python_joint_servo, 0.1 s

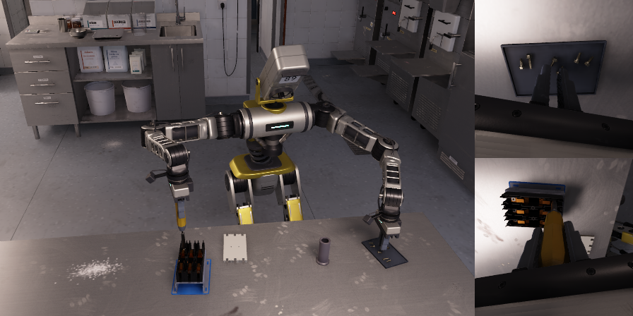R joints 116 74 -103 87 -84 102 102, 423 -460 998, 0 0 -100, -100 -2 0, 29. L joints 75 33 -81 64 -102 85 -71, 559 241 801, 0 0 -100, -98 19 0, 11. Torso joints 349. Base. Camera 1615 -610 1864, -84 24 -49, 28 96 0
right.servo_j([2.028, 1.286, -1.805, 1.513, -1.461, 1.784, 1.772])
right.gripper.move(0.029)
left.servo_j([1.303, 0.582, -1.407, 1.122, -1.777, 1.488, -1.234])
left.gripper.move(0.011)
torso.move(0.349)
base.move(0.000, 0.000, 0.000)

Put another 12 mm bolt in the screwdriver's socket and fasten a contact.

right.servo_j([2.028, 1.285, -1.804, 1.510, -1.460, 1.786, 1.771])
right.gripper.move(0.000)
